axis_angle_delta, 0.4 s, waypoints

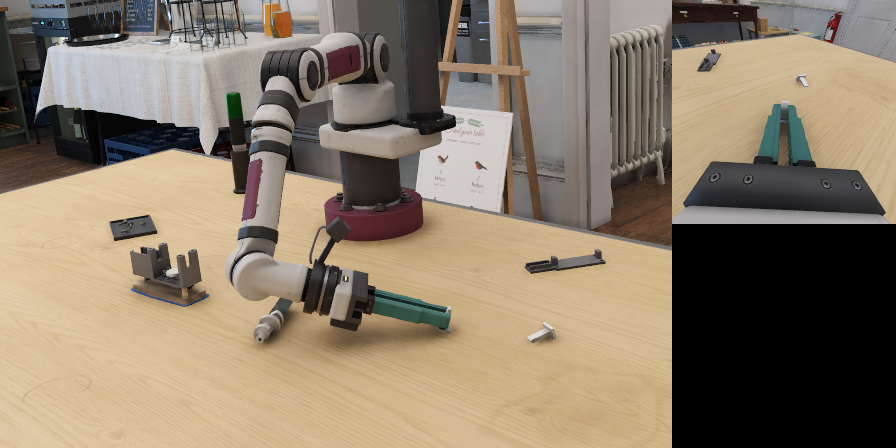R 260 389 21, -68 67 -32, 71 71 -1, 9. Camera 1064 1154 505, -62 -73 -30, -74 66 -9

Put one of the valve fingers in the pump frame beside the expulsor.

position: 0.0 0.0 -0.1; rotation: -0.94 -0.31 -0.12 0.1; gripper: 1.9
